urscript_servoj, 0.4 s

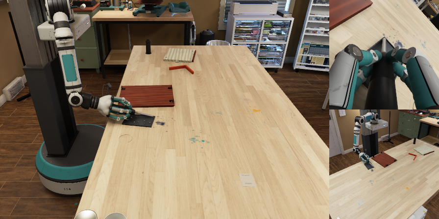R joints 69 79 84 95 68 -56, 477 -431 814, 93 16 -34, 7 -96 -26, 25, tips 0 -20 145, 17 -6 146, 12 16 146, -13 18 146, -22 -7 146. Torso joints 780. Base. Camera 684 -1569 1505, -2 86 -52, 100 2 0
servoj([1.1981, 1.3770, 1.4745, 1.6605, 1.1803, -0.9832])
rq_move(214)
set_thumb([0.000, -0.020, 0.145])
set_index([0.017, -0.006, 0.146])
set_middle([0.012, 0.016, 0.146])
set_ring([-0.013, 0.018, 0.146])
set_little([-0.022, -0.007, 0.146])
set_torso([0.780])
set_base([0.000, 0.000, 0.0000])

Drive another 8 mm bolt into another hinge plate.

servoj([1.1951, 1.3838, 1.4604, 1.6545, 1.1858, -0.4638])
rq_move(237)
set_thumb([-0.001, 0.004, 0.130])
set_index([-0.014, 0.004, 0.123])
set_middle([-0.009, -0.011, 0.122])
set_ring([0.007, -0.016, 0.116])
set_little([0.015, 0.009, 0.114])
set_base([0.000, 0.000, 0.0003])
